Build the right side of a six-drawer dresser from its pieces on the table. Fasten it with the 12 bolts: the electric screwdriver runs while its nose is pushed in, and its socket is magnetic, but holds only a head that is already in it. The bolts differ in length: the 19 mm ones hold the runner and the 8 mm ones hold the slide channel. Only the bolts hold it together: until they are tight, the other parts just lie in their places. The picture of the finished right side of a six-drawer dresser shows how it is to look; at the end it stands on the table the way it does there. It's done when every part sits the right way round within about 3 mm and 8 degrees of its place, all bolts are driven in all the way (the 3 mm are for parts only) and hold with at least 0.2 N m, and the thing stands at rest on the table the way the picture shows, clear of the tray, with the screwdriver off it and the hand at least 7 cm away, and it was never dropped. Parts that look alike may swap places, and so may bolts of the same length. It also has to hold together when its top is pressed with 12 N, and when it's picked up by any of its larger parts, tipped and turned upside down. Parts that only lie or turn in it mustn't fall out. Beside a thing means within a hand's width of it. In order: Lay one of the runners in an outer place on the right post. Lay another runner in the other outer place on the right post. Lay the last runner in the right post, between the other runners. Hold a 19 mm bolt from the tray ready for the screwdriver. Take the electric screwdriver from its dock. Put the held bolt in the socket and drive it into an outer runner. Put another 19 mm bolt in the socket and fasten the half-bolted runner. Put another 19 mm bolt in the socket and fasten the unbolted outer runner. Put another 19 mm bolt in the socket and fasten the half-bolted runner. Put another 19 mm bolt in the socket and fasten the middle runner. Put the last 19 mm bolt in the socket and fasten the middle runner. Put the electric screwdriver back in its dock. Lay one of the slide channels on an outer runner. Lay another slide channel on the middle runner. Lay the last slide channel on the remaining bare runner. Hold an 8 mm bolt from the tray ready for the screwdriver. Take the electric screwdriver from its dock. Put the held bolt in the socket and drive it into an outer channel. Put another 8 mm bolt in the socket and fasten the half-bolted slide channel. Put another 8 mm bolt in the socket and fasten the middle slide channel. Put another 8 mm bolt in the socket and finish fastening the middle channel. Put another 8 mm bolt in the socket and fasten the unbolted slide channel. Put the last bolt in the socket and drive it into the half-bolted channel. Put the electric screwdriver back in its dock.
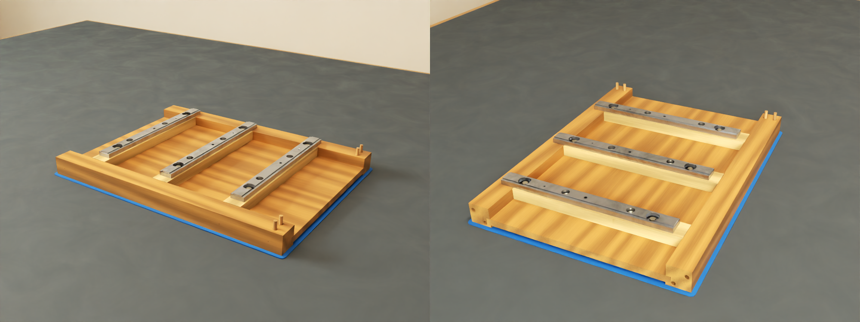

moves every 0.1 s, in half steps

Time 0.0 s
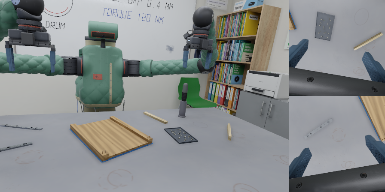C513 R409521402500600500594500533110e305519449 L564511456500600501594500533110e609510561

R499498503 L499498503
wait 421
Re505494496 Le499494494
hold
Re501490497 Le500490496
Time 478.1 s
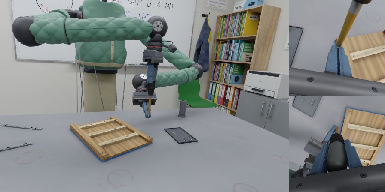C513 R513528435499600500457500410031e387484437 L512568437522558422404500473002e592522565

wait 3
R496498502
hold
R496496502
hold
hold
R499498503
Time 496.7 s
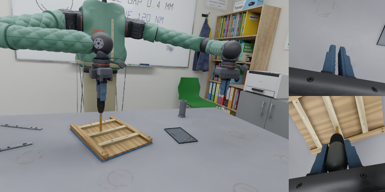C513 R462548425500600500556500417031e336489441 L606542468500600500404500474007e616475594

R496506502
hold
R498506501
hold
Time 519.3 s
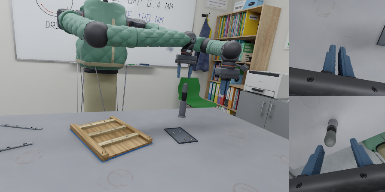C513 R561528509500600500401500489054e446481460 L606542468500600500404500474007e616475594

R409480468500484500500
R398498462501480502500
R396502463501478502500
R398500462501480502500
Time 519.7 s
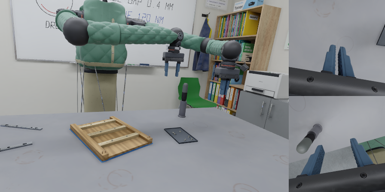C513 R540528501500600500403500474054e429480449 L606542468500600500404500474007e616475594

R394500459499480503496
R397500460498480501500
R397500460500480500495
R401500463501480502500
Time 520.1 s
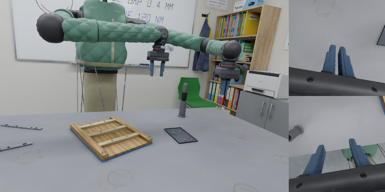C513 R519528492500600500408500461049e407480441 L606542468500600500404500474007e616475594

R401500463501480502500
R398498462501478502500
R398498462500480500500
R399500464500480500500
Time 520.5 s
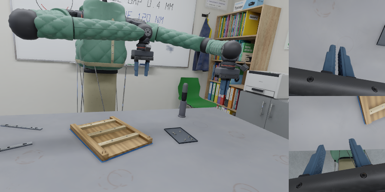C513 R498528484500600499415500447049e385478436 L606542468500600500404500474007e616475594

R395502461501480502497
R393504462501480502507
R397508465500480500500
R397512465500480500500
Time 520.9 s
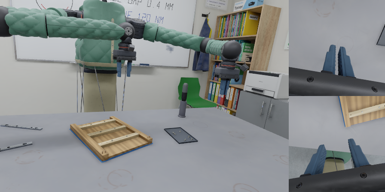C513 R476530476500600500424500435046e360478435 L606542468500600500404500474007e616475594

R400514461501480502500
R399518460501480502500e392494516
R400522461500480500496
R403524464500480500500
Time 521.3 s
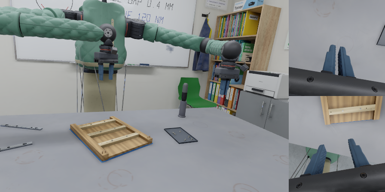C513 R455535467500600500435500424042e335476439 L606542468500600500404500474007e616475594

R401526463500480500495
R401528465500480500500e402494536
R400532466498480501500
R405532468498480501500
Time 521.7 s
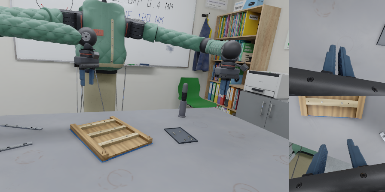C513 R434542459500600499447499415041e312475447 L606542468500600500404500474007e616475594

R406534470500480500500
R405534468500480500500
R406532465500480500496e423490548
R405532463500480500500
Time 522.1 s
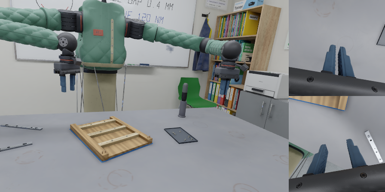C513 R414549452500600500461500408037e292474458 L606542468500600500404500474007e616476594

R403532464500480500500
R401532465500480500500
R402532467500480500500e440486551
R404534466500480500500
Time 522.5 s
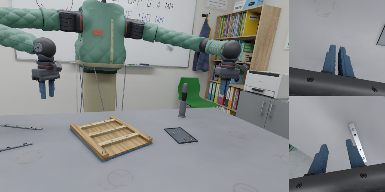C513 R394557444500600500475500403037e276472471 L606542468500600500404500474007e616476594

R402538462498480501497
R403538464498482501507
R406534470500482500500
R427532477500486500500
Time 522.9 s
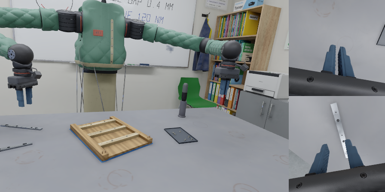C513 R374565437500600500489500401034e264470483 L606542468500600500404500474007e616476594

R457532485500492500500e494498507
R480522492500496500500
R494508496
hold
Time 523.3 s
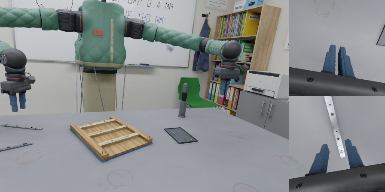C513 R370569435500600500492500400034e262469485 L606543468500600501404500474007e616476594

R499496503498500501500
hold
hold
hold
hold
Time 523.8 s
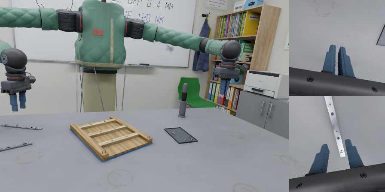C513 R370569435499600500492500400034e262469485 L606542468500600500404500474007e616476594

hold
hold
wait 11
R501508502
R504534500
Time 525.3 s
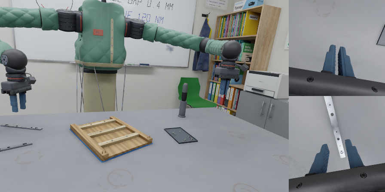C513 R370571435500600500492499400034e263469485 L606542468500600500404500474007e616476594

R507560501
R507578501500498500500
R502576499
R500556500
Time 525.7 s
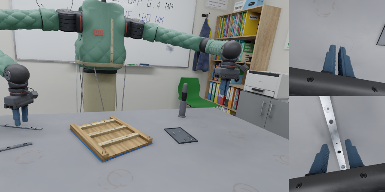C513 R371587434499600500492500400034e267475481 L606543468500600501404500474007e616476594

R498534501
R499512503
R499502503
hold
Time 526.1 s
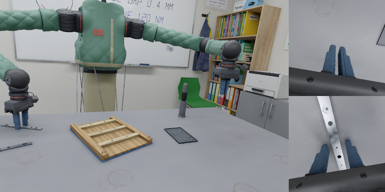C513 R371590435499600500492500400034e268477481 L606542468500600500404500474007e616475594

hold
hold
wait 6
R499498503500500500466
hold
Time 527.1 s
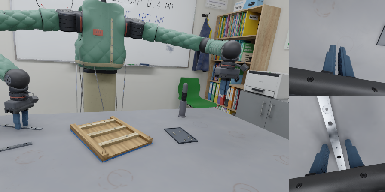C513 R371590435499600500492500400028e268477481 L606542468500600500404500474007e616476594

hold
hold
hold
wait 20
R500476500
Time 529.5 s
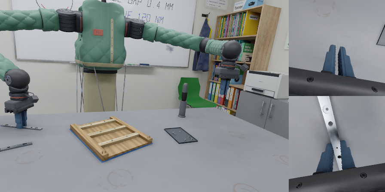C513 R371589435499600500492500400016e268477481 L606542468500600500404500474007e616476594

R500448500e498480496
R518428505500514500500
R541424512500532500500
R568446517500554500500
